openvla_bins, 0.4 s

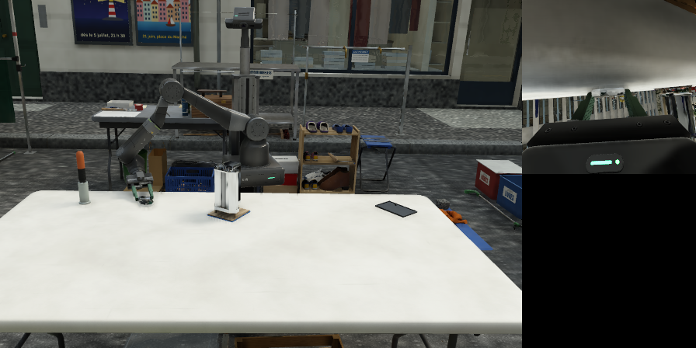R -508 99 2061, 36 70 -62, 91 -11 40, 55. Base. Camera 1518, 2 -95 -31

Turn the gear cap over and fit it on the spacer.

128 122 126 139 127 133 103 128 128 128
